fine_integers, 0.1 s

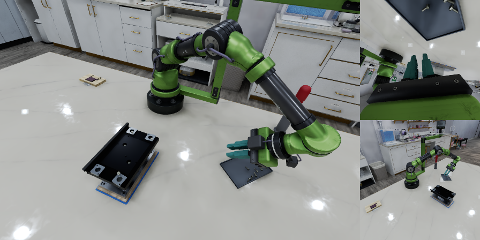R 223 336 80, -14 -69 -71, 90 21 -38, 16. Camera 607 294 500, -70 -25 -67, -38 92 6
22318,33646,7978,14995,21877,-10142,1596

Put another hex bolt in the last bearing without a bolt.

21931,34867,7608,16915,20676,-9595,1597
